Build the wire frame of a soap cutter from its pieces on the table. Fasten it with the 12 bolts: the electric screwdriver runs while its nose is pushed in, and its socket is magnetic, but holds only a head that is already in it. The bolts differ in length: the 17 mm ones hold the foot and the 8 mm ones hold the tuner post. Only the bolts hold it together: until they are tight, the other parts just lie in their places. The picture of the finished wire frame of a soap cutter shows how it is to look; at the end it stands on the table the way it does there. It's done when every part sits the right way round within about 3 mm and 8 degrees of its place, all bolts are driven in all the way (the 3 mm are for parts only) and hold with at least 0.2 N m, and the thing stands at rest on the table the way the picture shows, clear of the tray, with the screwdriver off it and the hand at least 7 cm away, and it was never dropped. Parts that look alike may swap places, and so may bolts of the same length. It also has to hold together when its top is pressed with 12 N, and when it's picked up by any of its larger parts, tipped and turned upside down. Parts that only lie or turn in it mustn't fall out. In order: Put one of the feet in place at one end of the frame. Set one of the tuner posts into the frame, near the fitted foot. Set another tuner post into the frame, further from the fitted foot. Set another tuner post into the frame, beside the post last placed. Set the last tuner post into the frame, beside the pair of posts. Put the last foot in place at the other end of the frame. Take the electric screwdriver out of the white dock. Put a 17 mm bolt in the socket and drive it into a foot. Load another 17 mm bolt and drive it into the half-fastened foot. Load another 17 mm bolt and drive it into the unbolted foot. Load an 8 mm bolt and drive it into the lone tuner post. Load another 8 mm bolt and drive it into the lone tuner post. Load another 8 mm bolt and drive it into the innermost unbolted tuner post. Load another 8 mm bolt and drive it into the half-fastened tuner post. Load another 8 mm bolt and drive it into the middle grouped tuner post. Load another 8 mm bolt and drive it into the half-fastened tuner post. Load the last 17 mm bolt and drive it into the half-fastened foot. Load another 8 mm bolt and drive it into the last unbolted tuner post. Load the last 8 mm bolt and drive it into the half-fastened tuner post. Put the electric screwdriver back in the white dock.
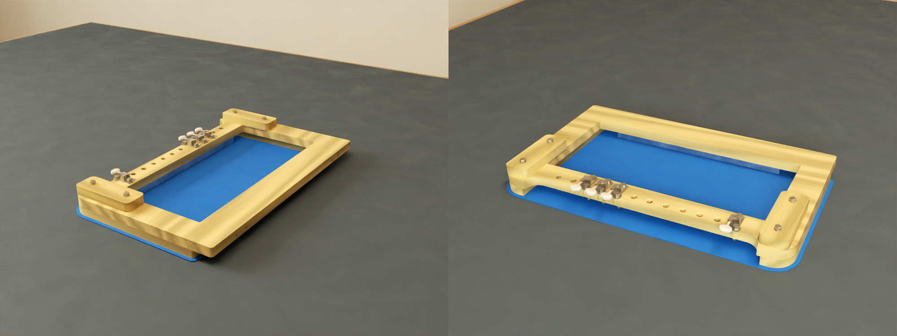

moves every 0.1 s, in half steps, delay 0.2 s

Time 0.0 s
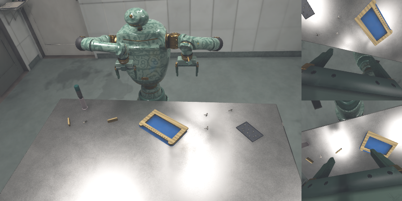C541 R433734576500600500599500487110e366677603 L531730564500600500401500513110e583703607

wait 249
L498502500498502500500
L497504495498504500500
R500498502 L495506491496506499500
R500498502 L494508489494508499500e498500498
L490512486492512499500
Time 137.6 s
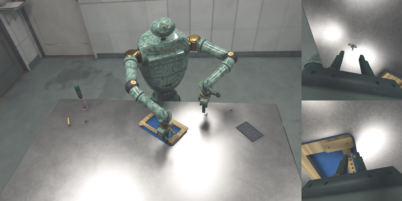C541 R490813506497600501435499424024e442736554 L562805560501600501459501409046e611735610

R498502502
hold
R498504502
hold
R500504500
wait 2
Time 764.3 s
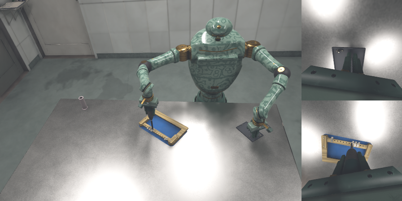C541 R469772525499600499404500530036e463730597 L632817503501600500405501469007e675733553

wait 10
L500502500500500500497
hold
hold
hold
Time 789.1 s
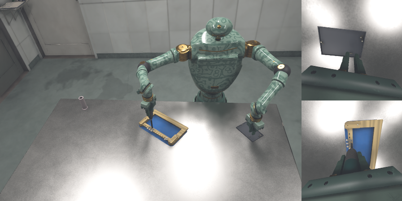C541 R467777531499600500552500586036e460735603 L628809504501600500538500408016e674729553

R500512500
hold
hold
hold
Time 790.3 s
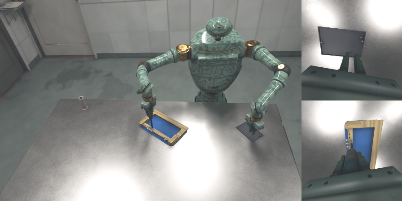C541 R467778531499600500551501586036e460735603 L628809504501600500538500408016e674728553

hold
hold
hold
hold
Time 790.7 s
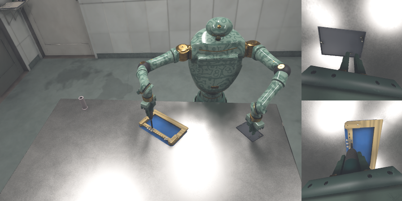C541 R467778531499600500552500586036e460735603 L628809504501600500538500408016e674728553

Re500518502
hold
R500508502
R500486500
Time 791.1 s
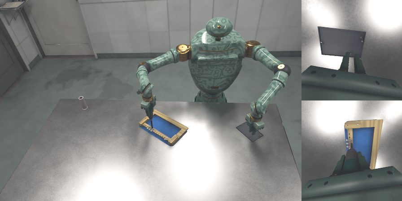C541 R467778531499600500552500586036e460736602 L628809504501600500538500408016e674729553

R500464500
R500466500
R502476502
hold
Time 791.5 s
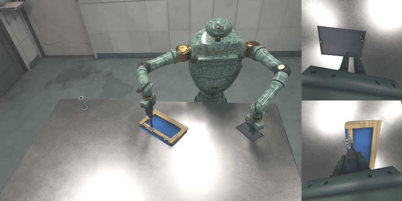C541 R467774531499600501552500586036e461735602 L628809503501600500538500408016e674729553

hold
hold
hold
hold
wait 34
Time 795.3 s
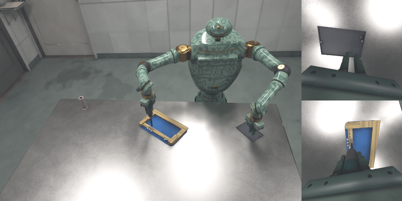C541 R467772531499600501552500586036e461734602 L628809503501600500538500408016e674729553

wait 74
L500504502
L500512502
L500520502500502500500
L500524502500504500500
L500524502
L500524500498502500500
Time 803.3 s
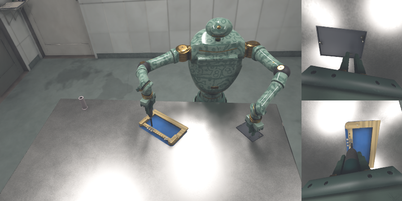C541 R467772531499600501552500586036e461734602 L627811504501600501538500407016e673730553

L500518500
L502512502
L502506502
L502504502
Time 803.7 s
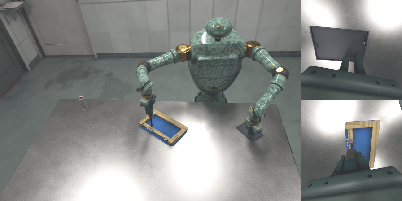C541 R467772531499600501552500586036e461734602 L627817503501600500536500407016e672733552

hold
hold
L500502500
hold
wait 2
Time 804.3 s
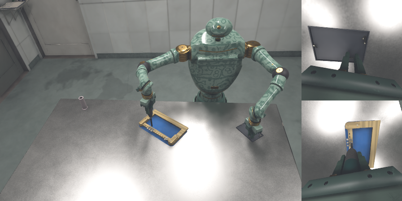C541 R467772531499600501552500586036e461734602 L627817504501600500536500407016e672734552

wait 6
L500502500500500500494
hold
L502502500500500500497
hold
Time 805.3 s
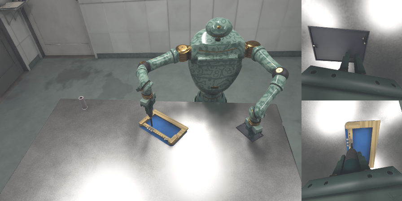C541 R467772531499600501552500586036e461734602 L627817504501600500536500407011e672734552

L502502500500500500497
L502502500500500500497
L502502500500500500497
L502502500500498500497
L502502500500498500497
L502502500498500500497
L502502500498500500497
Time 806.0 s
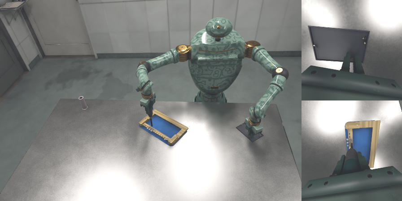C541 R467772531499600501552500586036e461734602 L627817504501600501536500407011e672734552

L502502500500500500500
hold
L502502502
L504502503
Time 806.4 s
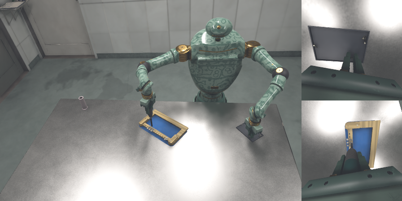C541 R467772531499600501552500586036e461734602 L627817504500600500536500407011e672734552

L507502505500500500497
L511500508500500500497
L512500510500500498497
L511500508500500498497
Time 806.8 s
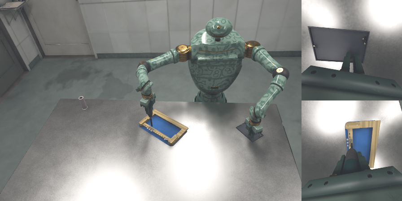C541 R467772531499600501552500586036e461734602 L628817504500600500536500407011e673734553

L507500507500500500497
hold
L504500503500500500497
L502500500500500500515
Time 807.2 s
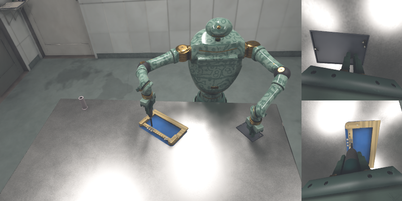C541 R467772531499600501552500586036e461734602 L629817505500600500536500407011e675733553

L502500500500500500505
L500500502500500500494
L502500502500500498496
hold
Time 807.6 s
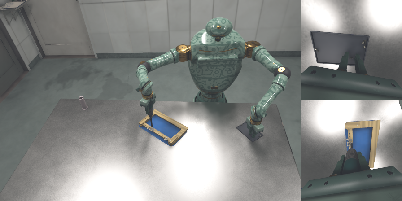C541 R467772531499600501552500586036e461734602 L630817505500600500536500407016e675733553

hold
hold
hold
L500500500
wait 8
L500498500
L502496500
L502492500
L502488500500502500494
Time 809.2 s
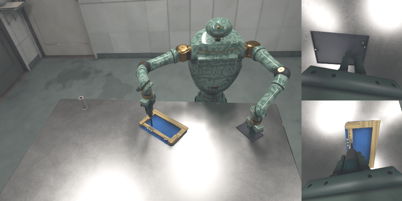C541 R467772531499600501552500586036e461734602 L629817505501600501536500407017e675733553

L500486500500510500500
L500486500500518502500
L500486500500528502500
L500488500500536500500
